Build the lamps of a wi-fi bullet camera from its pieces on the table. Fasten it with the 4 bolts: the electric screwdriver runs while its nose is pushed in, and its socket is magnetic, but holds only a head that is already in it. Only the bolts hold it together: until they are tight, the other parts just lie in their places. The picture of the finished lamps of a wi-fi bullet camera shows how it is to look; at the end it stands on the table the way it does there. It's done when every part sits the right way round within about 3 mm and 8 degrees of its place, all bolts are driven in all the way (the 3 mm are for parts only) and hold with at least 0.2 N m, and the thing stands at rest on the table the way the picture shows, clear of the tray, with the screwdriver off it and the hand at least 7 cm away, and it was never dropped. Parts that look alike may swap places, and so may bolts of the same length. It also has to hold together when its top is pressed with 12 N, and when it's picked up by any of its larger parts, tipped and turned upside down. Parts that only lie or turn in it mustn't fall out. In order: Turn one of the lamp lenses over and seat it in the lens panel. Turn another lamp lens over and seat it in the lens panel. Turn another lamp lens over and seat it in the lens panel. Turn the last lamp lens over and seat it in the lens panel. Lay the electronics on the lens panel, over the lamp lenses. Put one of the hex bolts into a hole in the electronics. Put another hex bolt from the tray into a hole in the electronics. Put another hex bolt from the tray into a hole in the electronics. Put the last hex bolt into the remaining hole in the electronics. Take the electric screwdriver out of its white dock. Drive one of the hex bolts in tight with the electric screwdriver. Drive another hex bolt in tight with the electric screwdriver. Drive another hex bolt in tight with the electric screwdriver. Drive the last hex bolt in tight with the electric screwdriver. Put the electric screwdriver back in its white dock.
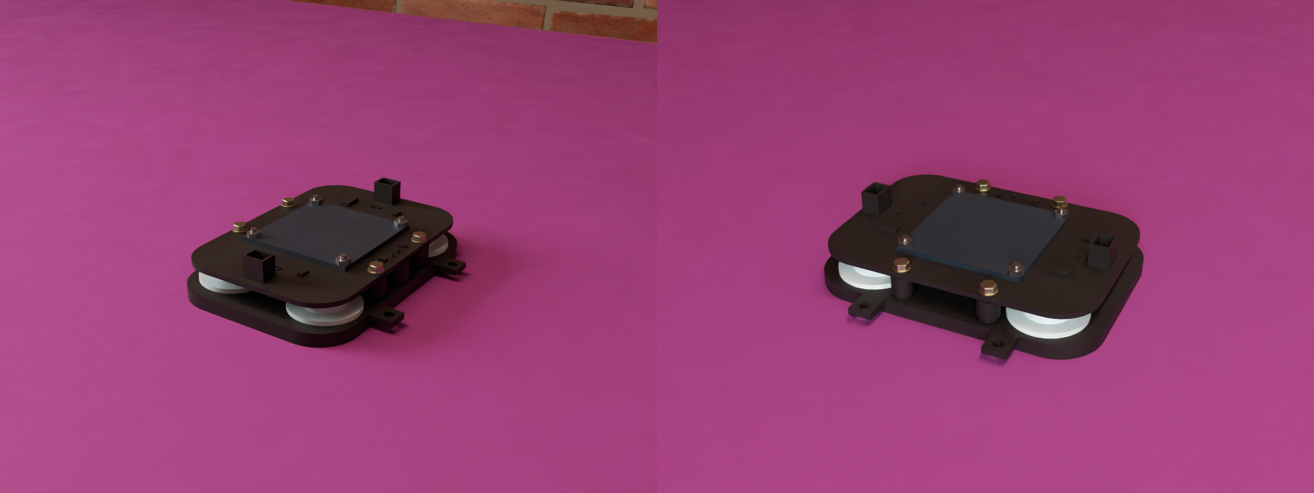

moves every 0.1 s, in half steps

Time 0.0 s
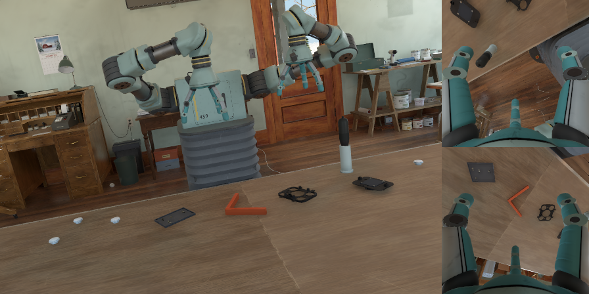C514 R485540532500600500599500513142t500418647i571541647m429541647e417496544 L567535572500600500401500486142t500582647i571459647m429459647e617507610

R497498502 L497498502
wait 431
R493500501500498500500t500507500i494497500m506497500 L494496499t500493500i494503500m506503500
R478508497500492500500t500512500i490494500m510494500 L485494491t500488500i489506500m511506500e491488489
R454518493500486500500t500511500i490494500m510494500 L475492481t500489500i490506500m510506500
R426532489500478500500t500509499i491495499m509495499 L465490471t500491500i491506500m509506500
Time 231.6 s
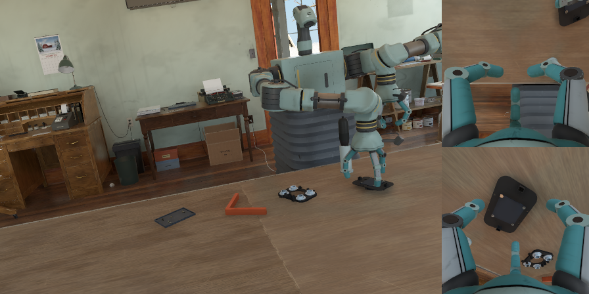C514 R603607523500600500413500451114t500435647i556532647m444532647e540536552 L638578562501600500421501439044t500530633i526485632m474485632e702512588

hold
hold
hold
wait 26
R499504506500498500500
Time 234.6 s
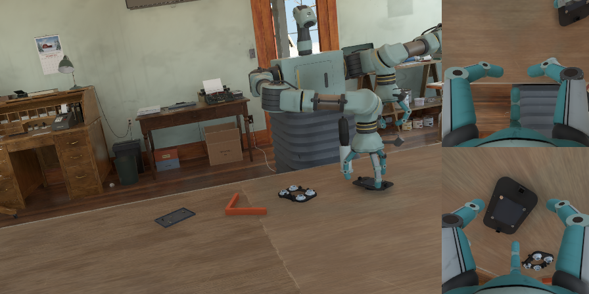C514 R603607523500600500413500451114t500435647i556532647m444532647e540536552 L638578562501600500421501439044t500530633i526485632m474485632e702512588

R501514507497496500500
R502522509
R501524507
R501524504
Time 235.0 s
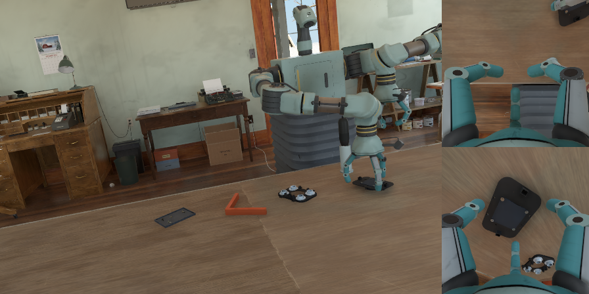C514 R604610523500600499414499449114t500435647i556532647m444532647e541538553 L638578562501600500421501439044t500530633i526485632m474485632e702512588

R501522504
R500518503
R500510503
hold
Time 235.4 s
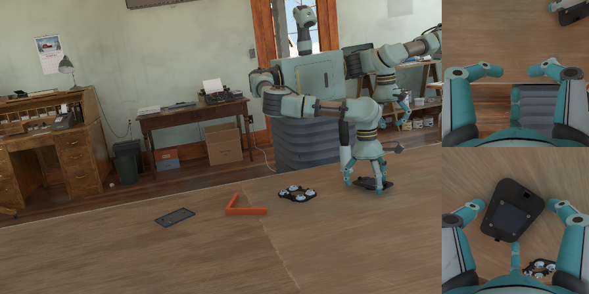C514 R604614523500600499414499449114t500435647i556532647m444532647e541540553 L638578562501600500421501439044t500530633i526485632m474485632e702512588

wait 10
R497498502
hold
hold
hold
hold
Rt500505500i496498500m504497500
hold
Ri496498500m504497500
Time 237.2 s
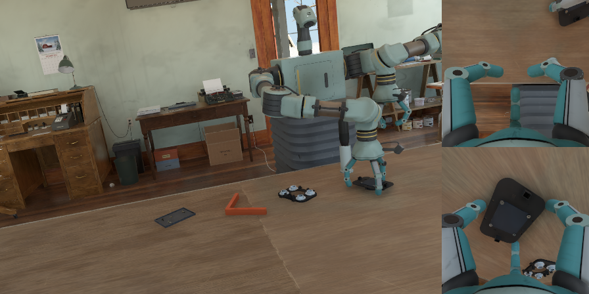C514 R604614524500600499414499449107t500439647i554531647m447531647e541540553 L638578562501600500421501439044t500530633i526485632m474485632e702512588

Rt500502500i497498500m503498500
Rm502499500
Rt500502500
Rt500501500i496498500m504498500
hold
Rt500502500i495497500m505497500
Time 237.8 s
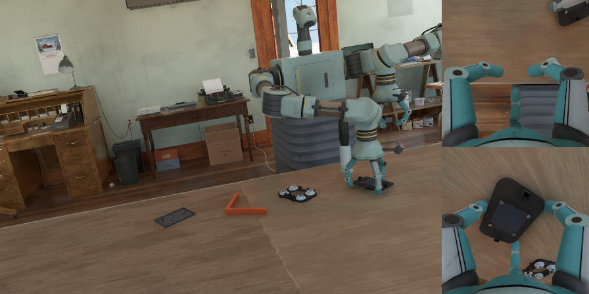C514 R604614523500600499414499449102t500441647i551530646m449529646e541541553 L638578562501600500421501439044t500530633i526485632m474485632e702512588

hold
Rt500503500
Ri497497500
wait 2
Rm502497500
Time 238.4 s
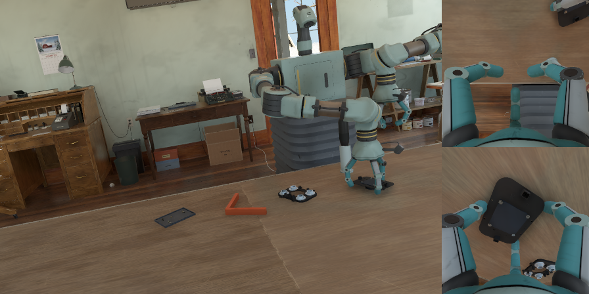C514 R604614524500600499414499449100t500440647i550529646m451528646e541541553 L638578562501600500421501439044t500530633i526485632m474485632e702512588

hold
hold
Ri498497500
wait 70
R500492503
R500476503
R495456504500498500500
